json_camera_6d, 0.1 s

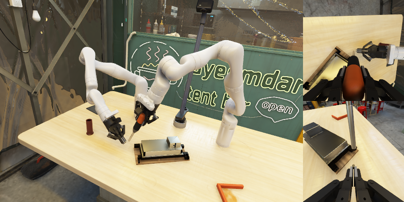R -169 224 1005, 58 80 -13, -64 35 -69, 2. L -50 91 856, -41 71 58, -71 -65 29, 35. Camera 1484, 8 -91 -42
{"right": {"position": [-0.169, 0.224, 1.005], "rotation": [0.509, -0.482, -0.713, -0.636, 0.348, -0.689], "gripper": 0.002}, "left": {"position": [-0.050, 0.091, 0.856], "rotation": [-0.579, 0.291, -0.762, -0.706, -0.646, 0.290], "gripper": 0.035}}

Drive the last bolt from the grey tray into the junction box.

{"right": {"position": [-0.161, 0.231, 0.992], "rotation": [0.552, -0.535, -0.639, -0.583, 0.301, -0.755], "gripper": 0.000}, "left": {"position": [-0.049, 0.090, 0.855], "rotation": [-0.579, 0.291, -0.762, -0.705, -0.647, 0.289], "gripper": 0.025}}
